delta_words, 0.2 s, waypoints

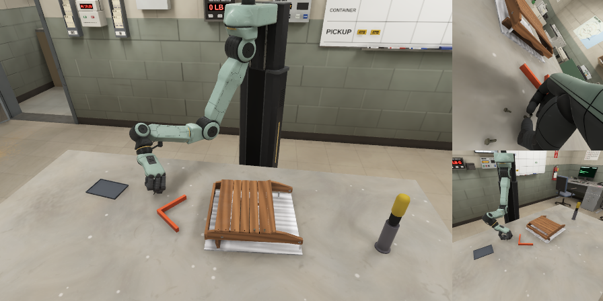R -313 764 905, -15 96 -25, 67 -9 -74, 3, tips 22 41 129, 24 73 130, 8 52 90, -13 48 79. Base. Camera 768, -1 53 85, 100 1 0

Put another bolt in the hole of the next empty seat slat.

R right 1 down 6 away 1 open 1t500500500i500500500m500500500r500500499 B500500500
